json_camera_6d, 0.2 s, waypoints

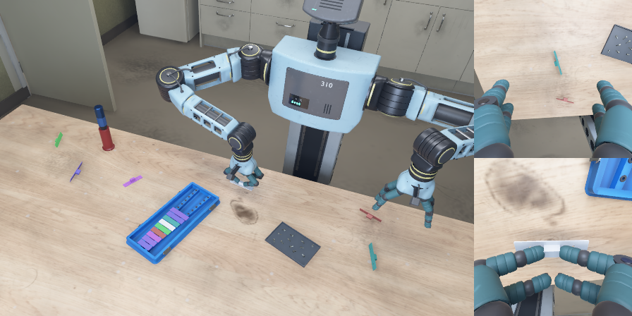R 25 81 1292, 5 66 75, -87 -35 36, 13, tips 19 -16 108, 19 14 108, -19 10 105, -19 -10 105. L 441 138 997, -3 74 67, -91 -30 29, 112, tips 19 66 131, 19 -66 131, -19 -66 131, -19 66 131. Base. Camera 987, 3 -74 -67
{"right": {"position": [0.025, 0.081, 1.292], "rotation": [-0.498, 0.667, -0.555, -0.866, -0.345, 0.362], "gripper": 0.013, "thumb": [0.019, -0.016, 0.108], "index": [0.019, 0.014, 0.108], "middle": [-0.019, 0.010, 0.105], "ring": [-0.019, -0.010, 0.105]}, "left": {"position": [0.441, 0.138, 0.997], "rotation": [-0.422, 0.598, -0.681, -0.906, -0.304, 0.294], "gripper": 0.112, "thumb": [0.019, 0.066, 0.131], "index": [0.019, -0.066, 0.131], "middle": [-0.019, -0.066, 0.131], "ring": [-0.019, 0.066, 0.131]}, "base": [0.000, 0.000, 0.000]}

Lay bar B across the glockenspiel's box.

{"right": {"position": [-0.040, 0.089, 1.282], "rotation": [-0.543, 0.647, -0.535, -0.838, -0.381, 0.389], "gripper": 0.000, "thumb": [0.019, -0.012, 0.106], "index": [0.019, 0.009, 0.106], "middle": [-0.019, 0.009, 0.105], "ring": [-0.019, -0.010, 0.105]}, "left": {"position": [0.441, 0.138, 0.997], "rotation": [-0.423, 0.600, -0.680, -0.906, -0.303, 0.295], "gripper": 0.112, "thumb": [0.019, 0.066, 0.131], "index": [0.019, -0.066, 0.131], "middle": [-0.019, -0.066, 0.131], "ring": [-0.019, 0.066, 0.131]}, "base": [0.000, 0.000, 0.000]}
